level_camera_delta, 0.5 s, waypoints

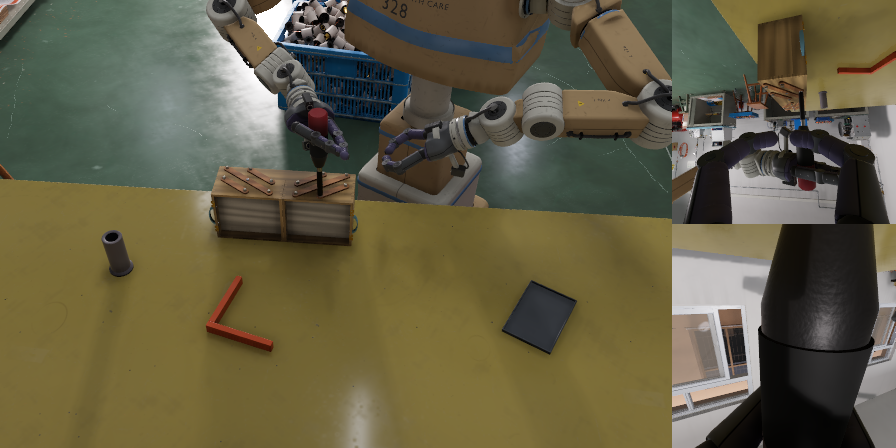R -10 728 921, 28 0 -96, 96 -2 28, 0, tips 0 24 142, 0 31 157. L 102 800 1003, -84 50 21, -24 0 -97, 12, tips 0 14 130, 0 -14 131. Base. Camera 1781, 1 70 71, 100 -1 0

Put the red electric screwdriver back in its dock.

R500501500500500501500t514533466i483440478 L500500499500500500501t500500500i500500500 B500500500
